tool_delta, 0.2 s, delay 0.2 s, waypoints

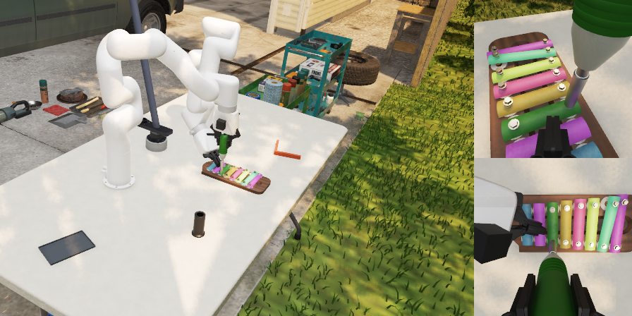R 49 825 1581, 3 100 8, 90 0 -43, 35. L 33 961 1641, 58 56 -59, -71 -1 -70, 0. Camera 1010, 6 49 87, 99 -12 0

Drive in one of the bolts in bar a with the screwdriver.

R512498500499493499490 L496497502501499500501
